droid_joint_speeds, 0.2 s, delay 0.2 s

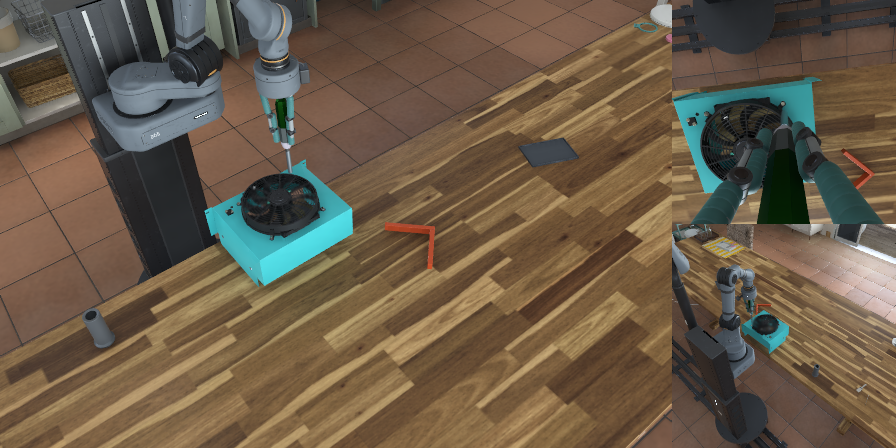R joints -56 36 3 125 -16 60 -32, 391 218 282, 1 0 -100, -58 81 0, 28. Torso joints 790. Base. Camera 1435 -365 1205, -57 39 -72, 60 80 -4

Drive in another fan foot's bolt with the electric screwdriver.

[-0.09, 0.13, 0.01, 0.03, 0.02, -0.05, 0.59, 0.99, 0.000, 0.000, 0.000, 0.00]
